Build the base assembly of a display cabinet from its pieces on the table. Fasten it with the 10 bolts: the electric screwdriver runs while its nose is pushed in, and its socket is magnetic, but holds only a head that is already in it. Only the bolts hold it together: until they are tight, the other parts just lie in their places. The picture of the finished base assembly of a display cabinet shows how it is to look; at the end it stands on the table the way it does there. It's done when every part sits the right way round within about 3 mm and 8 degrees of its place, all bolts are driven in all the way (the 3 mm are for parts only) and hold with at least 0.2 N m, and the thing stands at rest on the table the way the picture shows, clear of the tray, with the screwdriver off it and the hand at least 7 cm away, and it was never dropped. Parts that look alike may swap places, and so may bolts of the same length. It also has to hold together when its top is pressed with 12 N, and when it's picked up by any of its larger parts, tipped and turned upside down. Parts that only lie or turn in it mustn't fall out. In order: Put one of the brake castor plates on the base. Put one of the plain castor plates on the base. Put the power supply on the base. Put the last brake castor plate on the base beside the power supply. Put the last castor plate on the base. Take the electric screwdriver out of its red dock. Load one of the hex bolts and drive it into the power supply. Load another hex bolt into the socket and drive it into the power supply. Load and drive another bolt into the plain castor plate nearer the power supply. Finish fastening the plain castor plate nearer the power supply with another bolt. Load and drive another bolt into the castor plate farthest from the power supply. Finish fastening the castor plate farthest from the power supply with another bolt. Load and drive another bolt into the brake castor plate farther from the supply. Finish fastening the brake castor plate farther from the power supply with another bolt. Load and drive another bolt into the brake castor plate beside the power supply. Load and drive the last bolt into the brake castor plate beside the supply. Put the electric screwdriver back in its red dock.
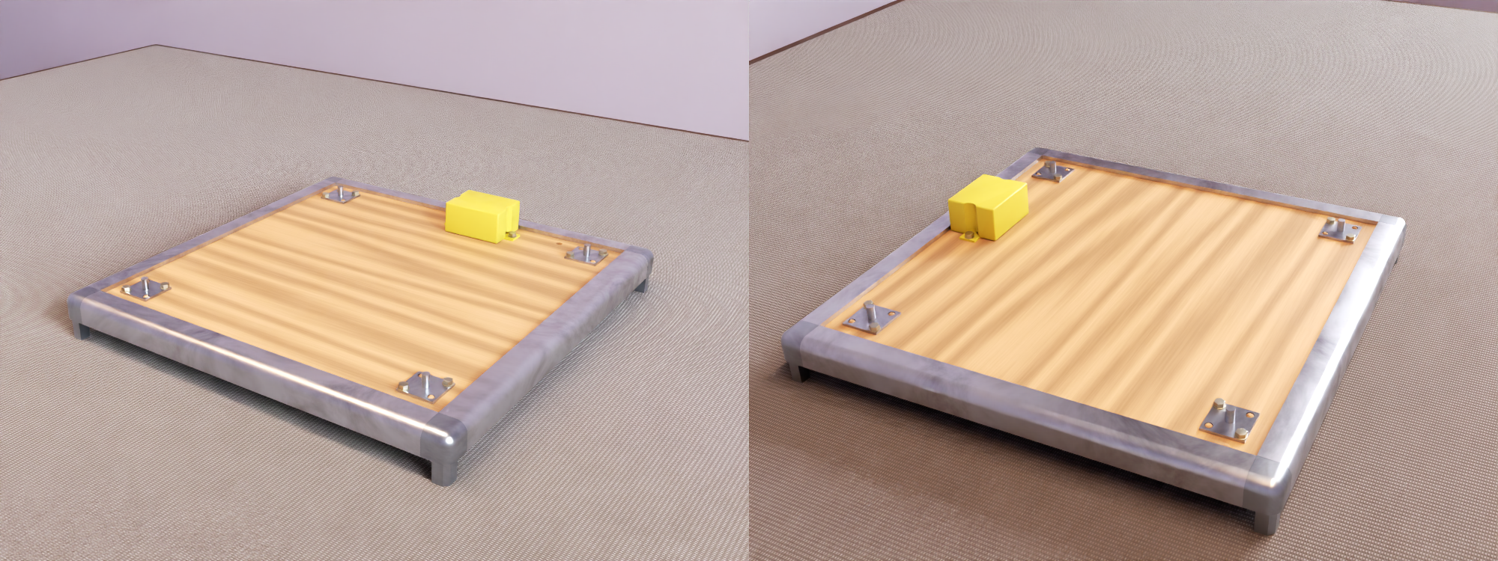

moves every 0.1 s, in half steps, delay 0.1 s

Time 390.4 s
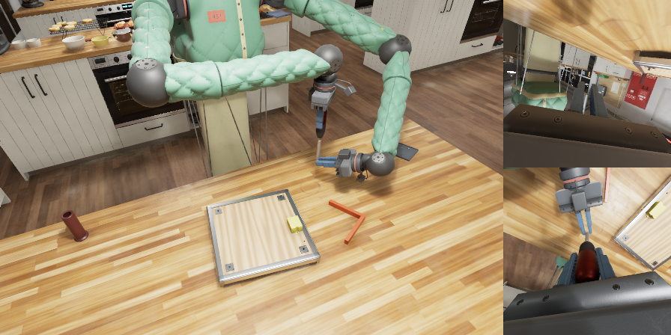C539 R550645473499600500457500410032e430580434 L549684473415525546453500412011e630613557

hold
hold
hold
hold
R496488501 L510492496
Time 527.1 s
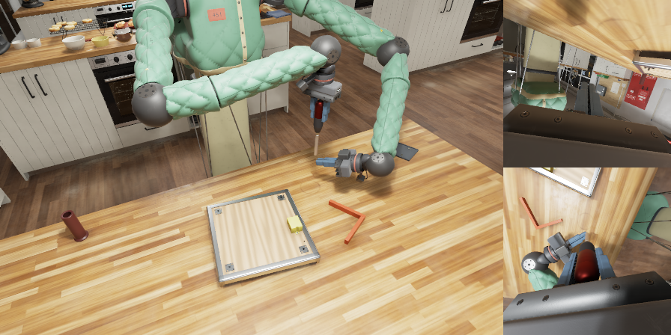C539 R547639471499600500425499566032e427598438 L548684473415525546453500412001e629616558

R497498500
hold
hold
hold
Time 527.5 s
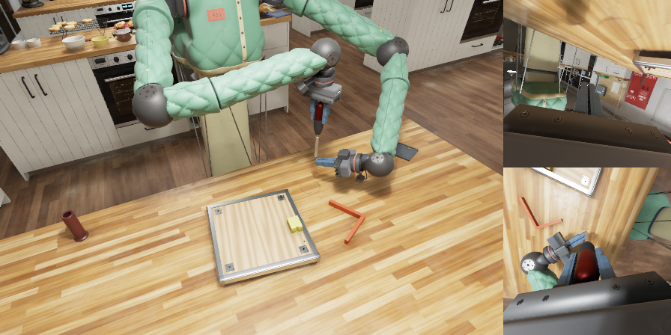C539 R547640471499600500425499566032e427599438 L548684473415525546453500412001e629616558

hold
hold
R496494501
hold
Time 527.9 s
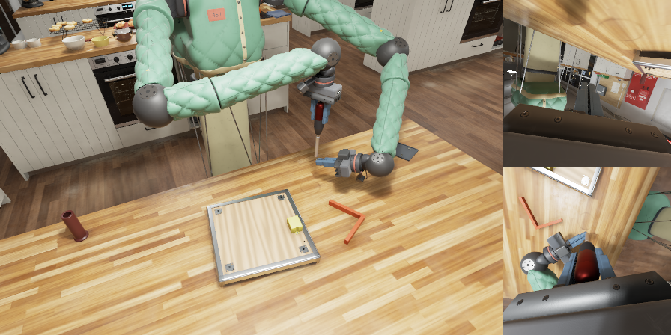C539 R547640471499600500425499566032e427599438 L548684473415525546453500412001e629616558

hold
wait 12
R500500506
R504506510
R504510510501502499500
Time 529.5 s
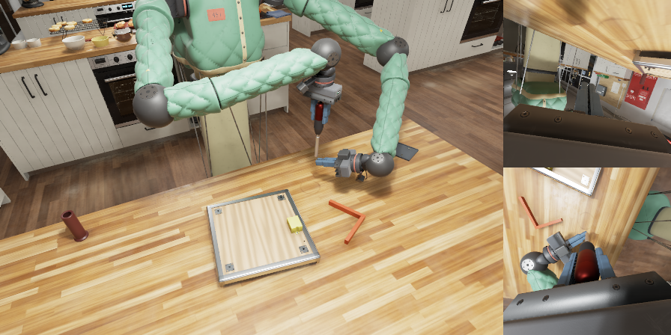C539 R548641472499600500425499566032e428599439 L548684473415525546453500412001e629616558

R501510507
R497506503 L499496501
hold
hold
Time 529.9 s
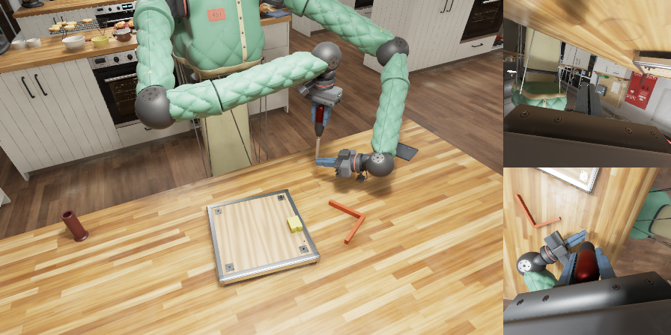C539 R548643472500600501426499567032e428601439 L548684473415525546453500412001e629616558

hold
hold
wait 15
R499498501499490499500
R500502500499474499500
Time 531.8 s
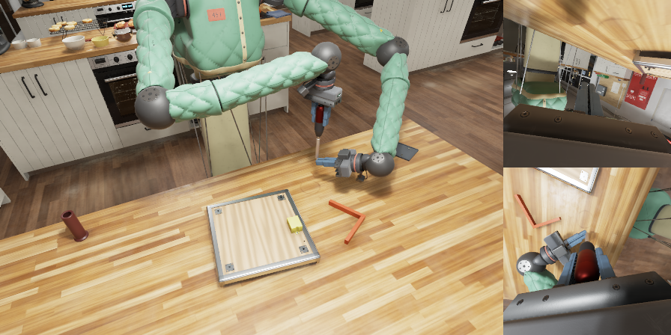C539 R548643472500600501424499565032e428600439 L548684473415525546453500412001e629616558

R500502500500464500500
R500498500500462500500
R499498501499462499500
R499496501499462499500
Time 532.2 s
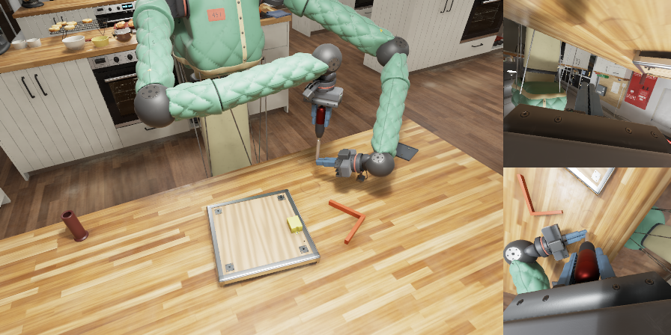C539 R549644472499600501409499542032e428598438 L548684472415525546453500412001e629616558

R497498503499462499500
R498498504500460500500
R497498503500462500500
R496498501499462499500
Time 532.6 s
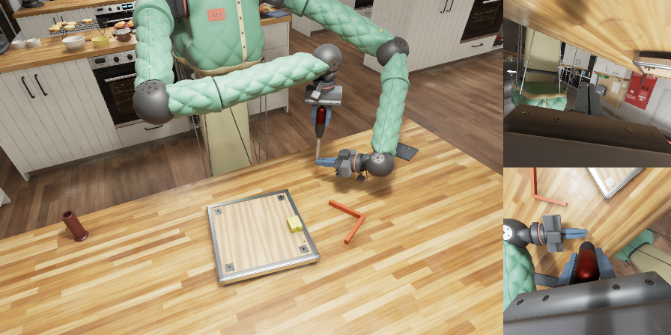C539 R549644472499600500401499515032e428595438 L548684473415525546453501412001e629616558

R496498501499460499500
R497498500500462500500
R497496500500462500500
R499498501500462500500
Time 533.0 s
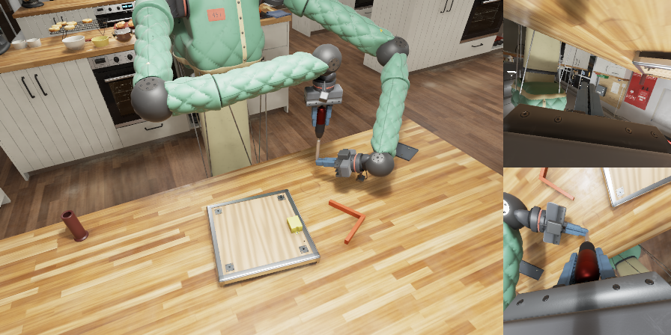C539 R549644472499600501401499487032e428593437 L548684473415525546453501412001e629616558

R499498501499462499500
R499496501500460500500
R499496501500462500500
R497496503499462499500
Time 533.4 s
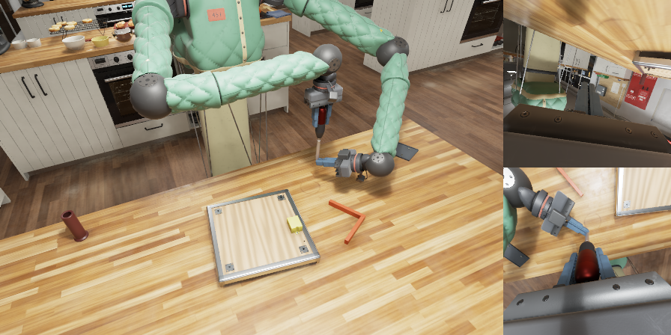C539 R549644472499600501409499459032e428590436 L548684473415525546453500412001e629616558

R497498503499462499500
R499496501500462500500
R499496501500462500500
R497496503499462499500
